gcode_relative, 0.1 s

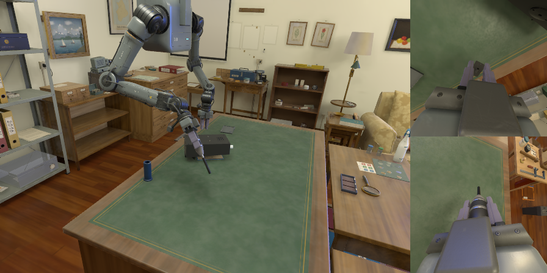R 391 -406 276, 64 -30 -71, 15 -86 49, 37. L 165 197 114, -3 -6 -100, -69 -72 6, 24. Base. Camera 789 -1315 750, -34 85 -40, 92 39 5

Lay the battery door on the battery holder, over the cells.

T1 G91 G1 X0.0 Y0.0 Z0.0 A0.0 B0.0 C0.0 S27.3
T2 G91 G1 X-15.5 Y9.1 Z-10.2 A0.7 B-0.2 C-5.6 S24.0
